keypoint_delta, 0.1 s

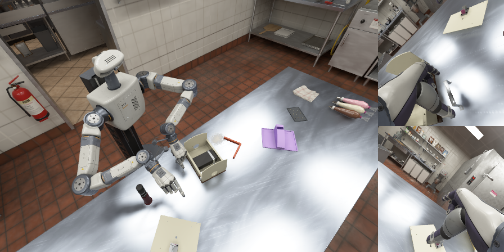R -113 849 342, 40 82 -41, 58 -57 -58, 66, tips 15 -8 124, 15 102 125, 6 43 74, -10 40 66, -22 39 60. L -132 990 589, -1 100 1, -57 -1 82, 66, tips 15 8 124, 15 -102 124, 6 -44 74, -10 -40 66, -21 -39 59. Base. Camera 1075, -5 75 66, 100 7 0

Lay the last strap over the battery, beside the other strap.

R500500500497502503503497497t500500500i500500500m500500499r500500500l500500500 L501508500501500499501500499t500500500i500500500m500500499r500499499l501501499
